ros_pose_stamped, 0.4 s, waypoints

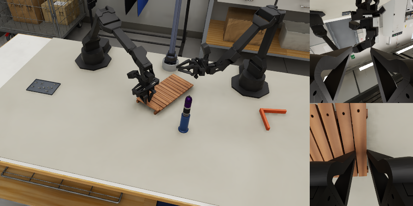R 372 -58 36, 4 5 -100, 86 -51 1, 20. L 272 75 196, 34 -94 1, 91 33 26, 36. Camera 1261 138 887, -72 -12 -69, -21 98 4
right_pose: {position: {x: 0.3722, y: -0.0583, z: 0.0359}, orientation: {x: -0.867, y: -0.497, z: -0.031, w: 0.011}}
right_gripper: {position: 0.0195}
left_pose: {position: {x: 0.2722, y: 0.0748, z: 0.1957}, orientation: {x: 0.476, y: 0.520, z: -0.326, w: 0.629}}
left_gripper: {position: 0.0355}

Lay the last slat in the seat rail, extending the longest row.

right_pose: {position: {x: 0.3718, y: -0.0580, z: 0.0345}, orientation: {x: -0.867, y: -0.497, z: -0.031, w: 0.011}}
right_gripper: {position: 0.0151}
left_pose: {position: {x: 0.2722, y: 0.0748, z: 0.1957}, orientation: {x: 0.476, y: 0.520, z: -0.327, w: 0.629}}
